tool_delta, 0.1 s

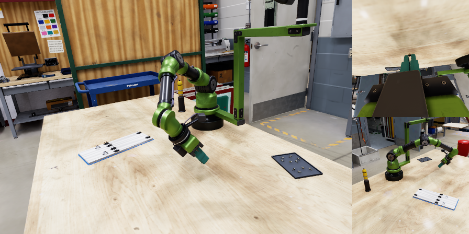R 60 414 730, 53 81 27, -47 0 88, 6. Camera 473, -3 33 94, 100 8 0

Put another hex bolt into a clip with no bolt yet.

R528534479498510497494
